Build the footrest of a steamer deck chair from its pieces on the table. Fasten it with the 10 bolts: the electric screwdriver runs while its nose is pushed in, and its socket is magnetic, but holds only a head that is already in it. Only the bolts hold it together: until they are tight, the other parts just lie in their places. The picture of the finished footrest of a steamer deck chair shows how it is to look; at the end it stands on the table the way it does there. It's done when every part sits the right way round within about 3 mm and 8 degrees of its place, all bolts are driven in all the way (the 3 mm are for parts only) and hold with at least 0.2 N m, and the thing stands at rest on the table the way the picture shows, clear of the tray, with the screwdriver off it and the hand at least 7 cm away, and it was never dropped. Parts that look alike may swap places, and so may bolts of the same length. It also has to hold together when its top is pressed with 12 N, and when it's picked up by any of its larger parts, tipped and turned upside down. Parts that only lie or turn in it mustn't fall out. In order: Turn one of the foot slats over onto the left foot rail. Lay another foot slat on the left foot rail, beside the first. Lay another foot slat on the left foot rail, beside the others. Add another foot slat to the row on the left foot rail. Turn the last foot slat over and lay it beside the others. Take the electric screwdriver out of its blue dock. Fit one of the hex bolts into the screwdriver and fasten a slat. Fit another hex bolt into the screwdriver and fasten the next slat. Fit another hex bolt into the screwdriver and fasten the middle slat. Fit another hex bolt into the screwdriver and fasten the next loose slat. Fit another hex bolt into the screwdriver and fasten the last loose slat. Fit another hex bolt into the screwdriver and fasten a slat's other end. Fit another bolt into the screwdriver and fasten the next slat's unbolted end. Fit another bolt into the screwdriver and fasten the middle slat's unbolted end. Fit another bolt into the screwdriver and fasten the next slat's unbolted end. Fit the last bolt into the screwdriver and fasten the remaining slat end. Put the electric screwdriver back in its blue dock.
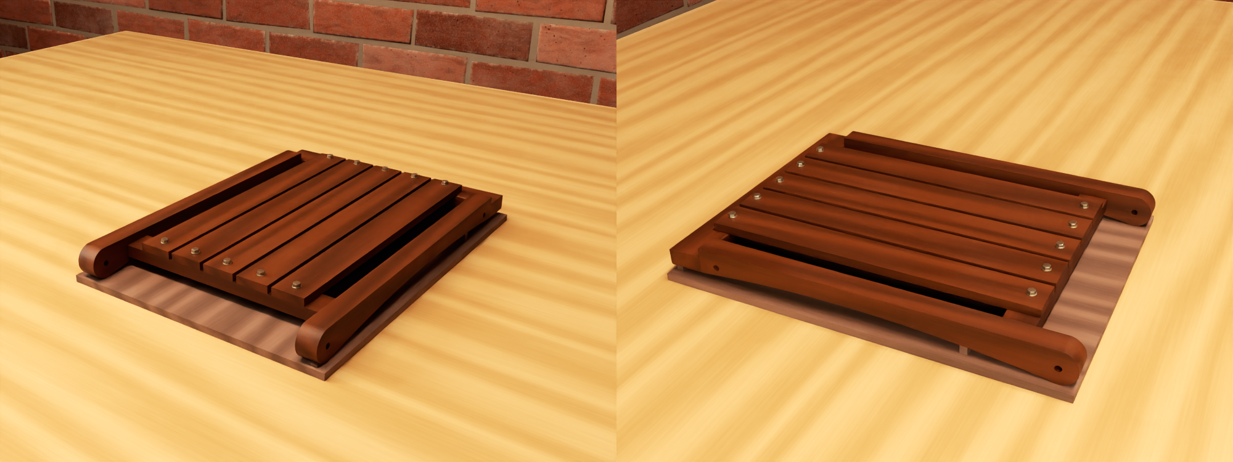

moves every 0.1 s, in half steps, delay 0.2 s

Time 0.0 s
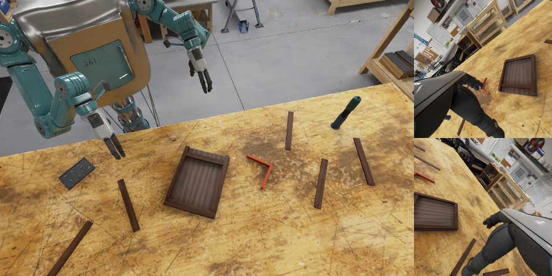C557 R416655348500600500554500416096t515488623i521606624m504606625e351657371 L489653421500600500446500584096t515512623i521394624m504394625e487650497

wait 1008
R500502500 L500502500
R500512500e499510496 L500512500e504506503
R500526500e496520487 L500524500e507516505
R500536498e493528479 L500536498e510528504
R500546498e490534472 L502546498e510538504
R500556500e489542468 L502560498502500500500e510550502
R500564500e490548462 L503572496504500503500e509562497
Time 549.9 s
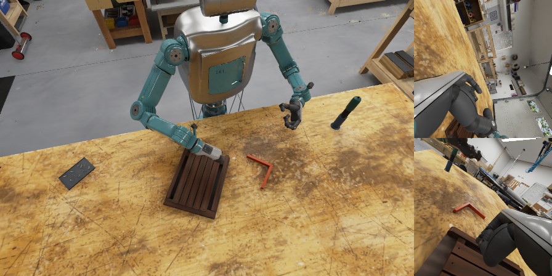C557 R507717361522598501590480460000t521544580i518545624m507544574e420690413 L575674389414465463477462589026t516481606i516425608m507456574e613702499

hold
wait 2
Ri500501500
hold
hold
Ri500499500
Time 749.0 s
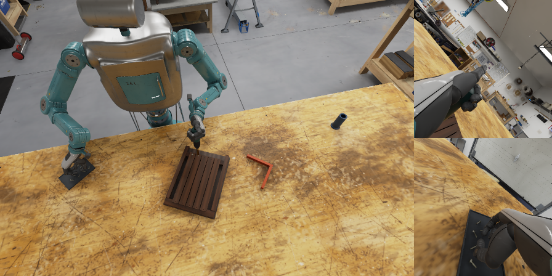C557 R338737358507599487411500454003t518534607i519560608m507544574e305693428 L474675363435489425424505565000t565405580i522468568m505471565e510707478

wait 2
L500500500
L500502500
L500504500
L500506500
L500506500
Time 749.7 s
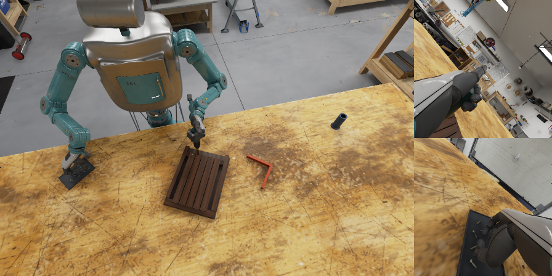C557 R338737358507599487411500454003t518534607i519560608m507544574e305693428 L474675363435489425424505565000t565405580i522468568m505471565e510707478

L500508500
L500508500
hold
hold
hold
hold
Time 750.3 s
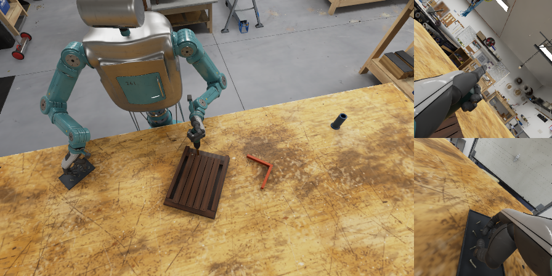C557 R338737358507599487411500454003t518534607i519560608m507544574e305693428 L474676363435490425424505565000t565405580i522468568m505471565e510707478

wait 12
L500500500
L500496500
L500492500
L500490500
hold
L500496500
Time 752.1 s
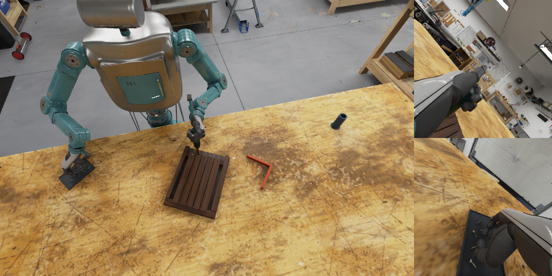C557 R338737358507599487411500454003t518534607i519560608m507544574e305693428 L474675363435489425424505565000t565405580i522468568m505471565e510707478

L500498500500500500500
hold
hold
hold
hold
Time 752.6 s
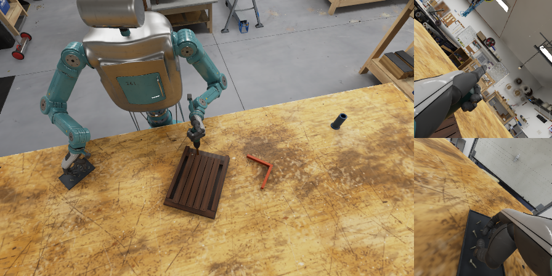C557 R338737358507599487411500454003t518534607i519560608m507544574e305693428 L474674363435489425424505565000t565405580i522468568m505471565e510707478

hold
hold
hold
hold
hold
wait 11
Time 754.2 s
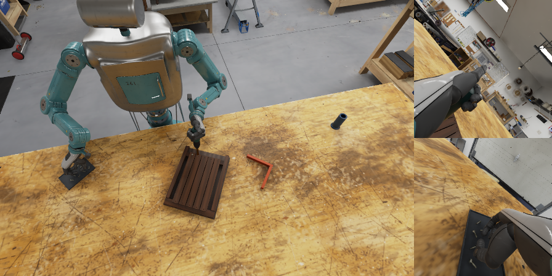C557 R338737358507599487411500454003t518534607i519560608m507544574e305693428 L474674363435489425424505565000t565405580i522468568m505471565e510707478

hold
hold
hold
hold
hold
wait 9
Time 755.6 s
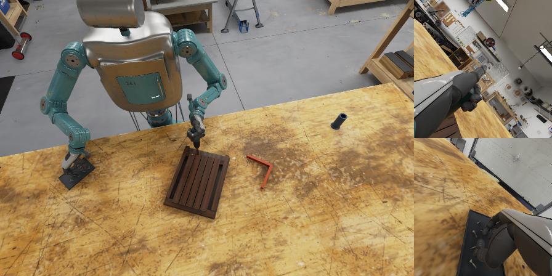C557 R338737358507599487411500454003t518534607i519560608m507544574e305693428 L474675363435489425424505565000t565405580i522468568m505471565e510707478

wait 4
L502498500
hold
hold
L500500500
hold
L500502500
L500504500
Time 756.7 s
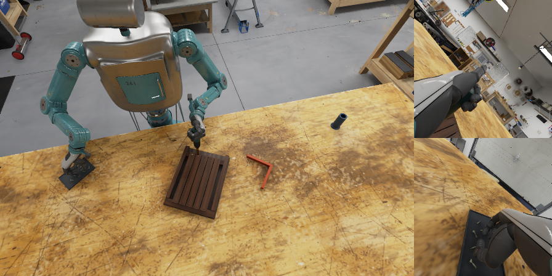C557 R338737358507599487411500454003t518534607i519560608m507544574e305693428 L474675363435489425424505565000t565405580i522468568m505471565e510707478

L500506500
L500506500
hold
L500504500
hold
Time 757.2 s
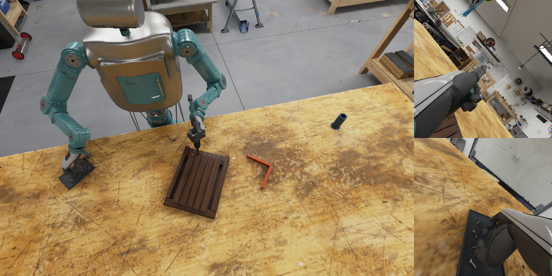C557 R338737358507599487411500454003t518534607i519560608m507544574e305693428 L474676363435489425424505565000t565405580i522468568m505471565e509707478

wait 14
L500500500
L500496500
L500492500
L500488500
L500490500
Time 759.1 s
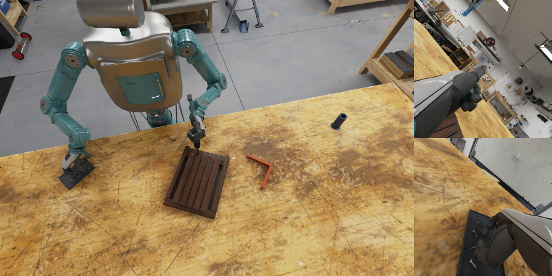C557 R338737358507599487411500454003t518534607i519560608m507544574e305693428 L474675363435489425424504565000t565405580i522468568m505471565e510707478

L500494500
hold
L500498502
hold
hold
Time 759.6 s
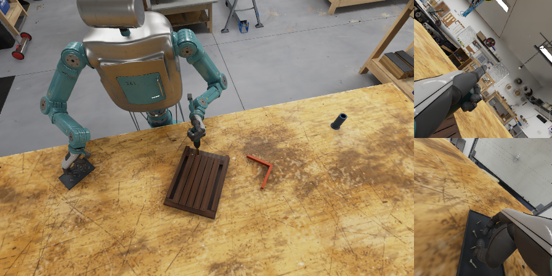C557 R338737358507599487411500454003t518534607i519560608m507544574e305693428 L474674363435489425424505565000t565405580i522468568m505471565e510707477

hold
hold
hold
hold
hold
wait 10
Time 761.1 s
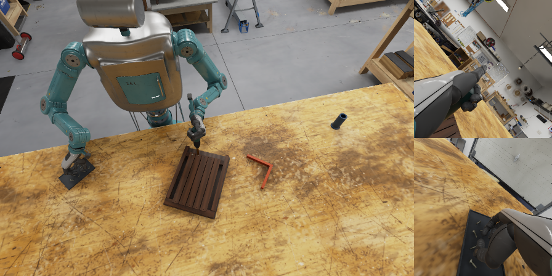C557 R338737358507599487411500454003t518534607i519560608m507544574e305693428 L474674363435489425424505565000t565405580i522468568m505471565e510707478

hold
hold
hold
hold
hold
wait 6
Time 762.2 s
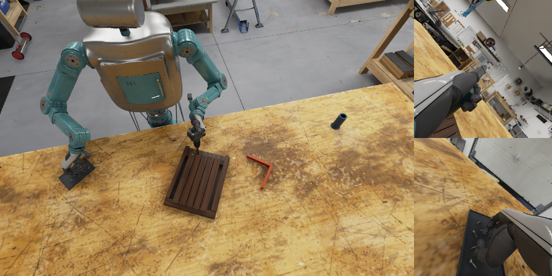C557 R338737358507599487411500454003t518534607i519560608m507544574e305693428 L474674363435489425424505565000t565405580i522468568m505471565e510707478

hold
hold
hold
hold
hold
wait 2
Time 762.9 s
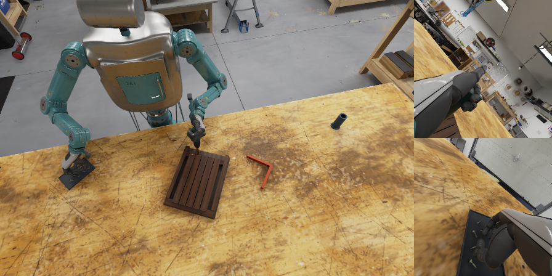C557 R338737358507599487411500454003t518534607i519560608m507544574e305693428 L474674363435489425424505565000t565405580i522468568m505471565e510707478

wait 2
L500500500
L500502500
L500504500
L500504500
L500504500
L500504500
L500504500
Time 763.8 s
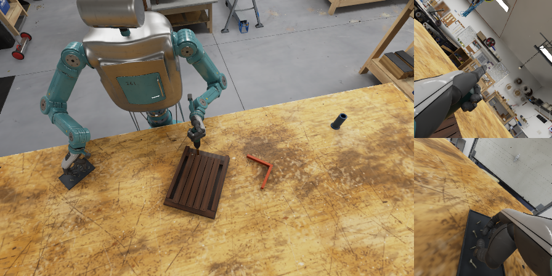C557 R338737358507599487411500454003t518534607i519560608m507544574e305693428 L474675363435489425424505565000t565405580i522468568m505471565e509707478

L500506500
L500506500
L500508500
L500508500
hold
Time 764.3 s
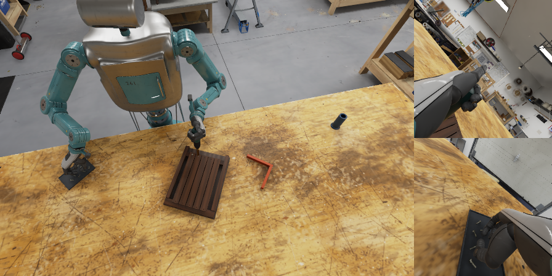C557 R338737358507599487411500454003t518534607i519560608m507544574e305693428 L474676363435489425424505565000t565405580i522468568m505471565e509707478

L500506500
L500500500
hold
L500500498500500500500
hold
L500502500
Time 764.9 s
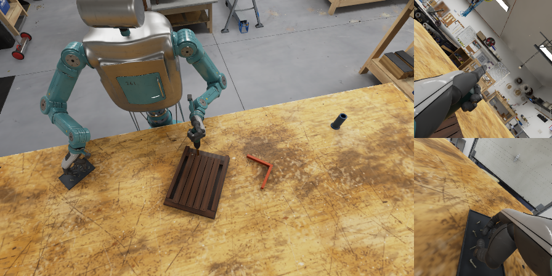C557 R338737358507599487411500454003t518534607i519560608m507544574e305693428 L474676363435489425424505565000t565405580i522468568m505471565e509707478

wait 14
L502500500
L502498500
L500496500
L498494500
hold
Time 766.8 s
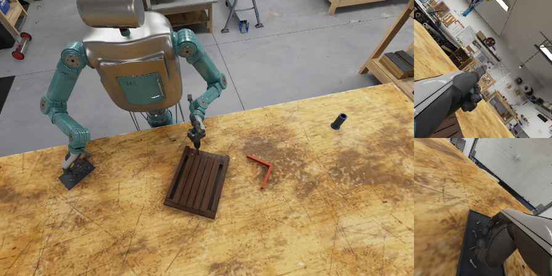C557 R338737358507599487411500454003t518534607i519560608m507544574e305693428 L474676363435490425424505565000t565405580i522468568m505471565e510707478

L500496502
hold
hold
hold
hold
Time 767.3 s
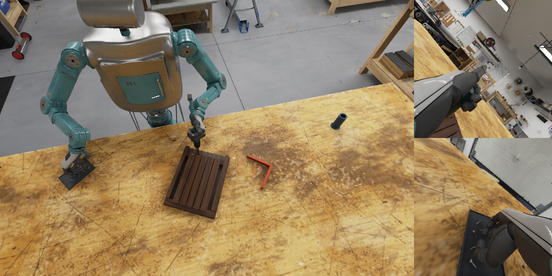C557 R338737358507599487411500454003t518534607i519560608m507544574e305693428 L474675363435489425424505565000t565405580i522468568m505471565e509707478

hold
hold
hold
hold
hold
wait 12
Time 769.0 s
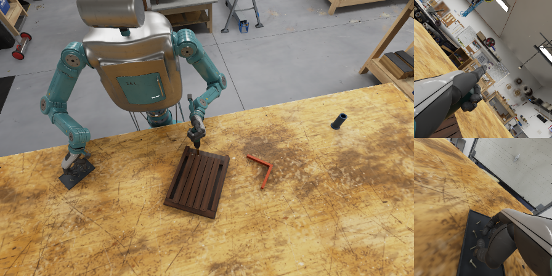C557 R338737358507599487411500454003t518534607i519560608m507544574e305693428 L474675363435489425424505565000t565405580i522468568m505471565e509707478

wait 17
L500498500
hold
L498496498
hold
L500500500
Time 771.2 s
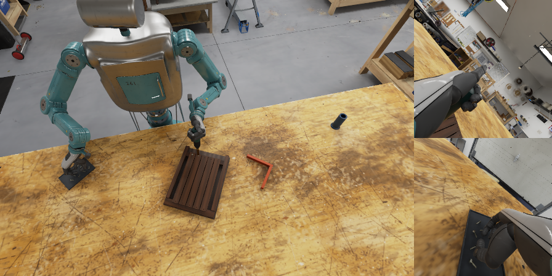C557 R338737358507599487411500454003t518534607i519560608m507544574e305693428 L474675363435489425424505565000t565405580i522468568m505471565e509707478

L502502502
L502504502
L500504500
L498506500
L498506500
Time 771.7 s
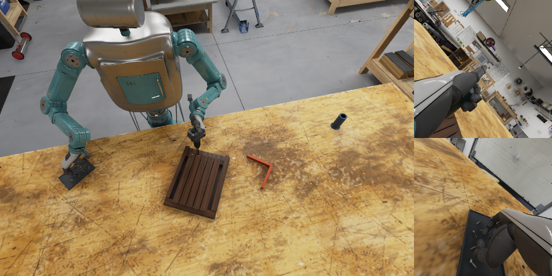C557 R338737358507599487411500454003t518534607i519560608m507544574e305693428 L474675363435489425424505565000t565405580i522468568m505471565e509707478

L500508500
hold
hold
hold
hold
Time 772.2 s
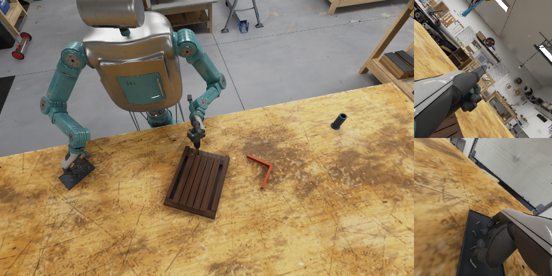C557 R338737358507599487411500454003t518534607i519560608m507544574e305693428 L474676363435490425424505565000t565405580i522468568m505471565e509707478

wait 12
L500502500
L500498500
L500494500
L500490500
L500488500
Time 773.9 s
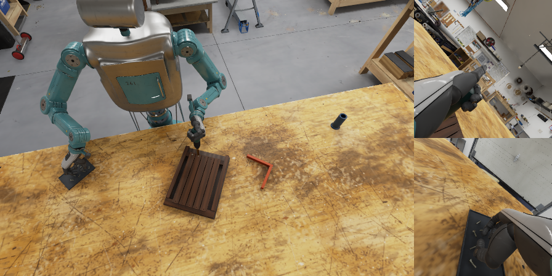C557 R338737358507599487411500454003t518534607i519560608m507544574e305693428 L474676363435490425424505565000t565405580i522468568m505471565e509707478

hold
hold
hold
hold
hold
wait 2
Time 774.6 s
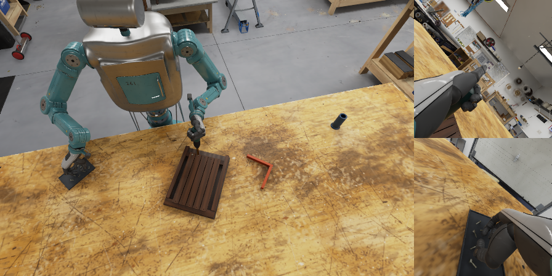C557 R338737358507599487411500454003t518534607i519560608m507544574e305693428 L474674363435489425424505565000t565405580i522468568m505471565e509707478

hold
hold
hold
hold
hold
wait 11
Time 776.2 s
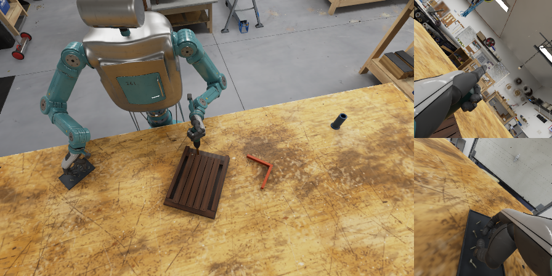C557 R338737358507599487411500454003t518534607i519560608m507544574e305693428 L474674363435489425424505565000t565405580i522468568m505471565e509707478

hold
hold
hold
hold
hold
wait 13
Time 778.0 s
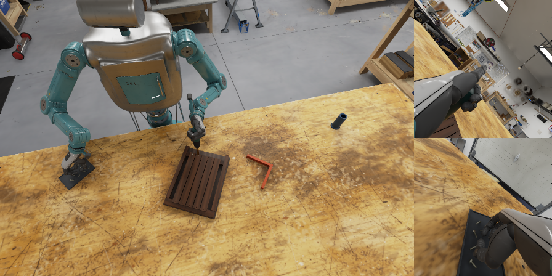C557 R338737358507599487411500454003t518534607i519560608m507544574e305693428 L474674363435489425424505565000t565405580i522468568m505471565e509707478

L500500500
hold
L500502500
hold
L500502500
L500504500
L500506500
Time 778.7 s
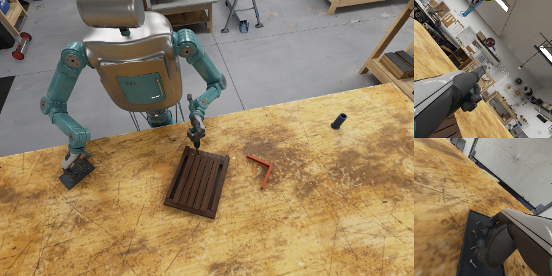C557 R338737358507599487411500454003t518534607i519560608m507544574e305693428 L474675363435489425424505565000t565405580i522468568m505471565e509707478

L500506500
L500504500
L500506500
hold
hold
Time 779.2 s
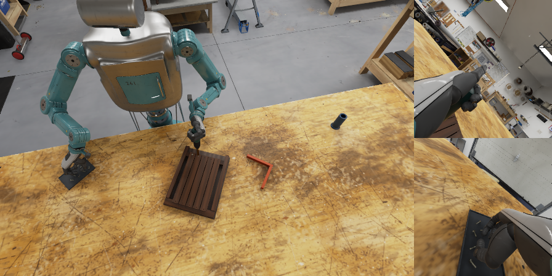C557 R338737358507599487411500454003t518534607i519560608m507544574e305693428 L474676363435489425424505565000t565405580i522468568m505471565e509707478

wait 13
L502502500
L500498500
L500494500
L500490500
L500488500
